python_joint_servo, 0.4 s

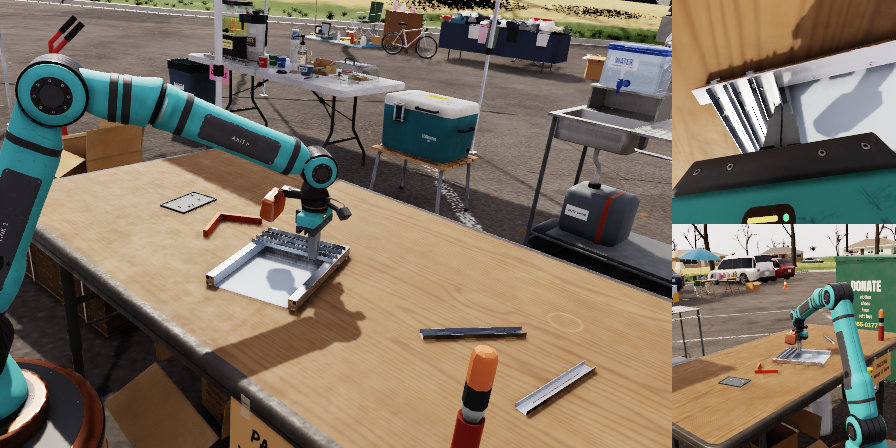R joints 30 17 95 2 66 -139, 718 -374 42, 3 -1 -100, -95 -32 -3, 0. Base. Camera -195 -1197 659, 70 59 -40, 66 -74 8
arm.servo_j([0.525, 0.303, 1.655, 0.030, 1.148, -2.428])
arm.gripper.move(0.000)
base.move(0.000, 0.000, 0.000)

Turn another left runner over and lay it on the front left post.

arm.servo_j([0.527, 0.308, 1.661, 0.033, 1.138, -2.432])
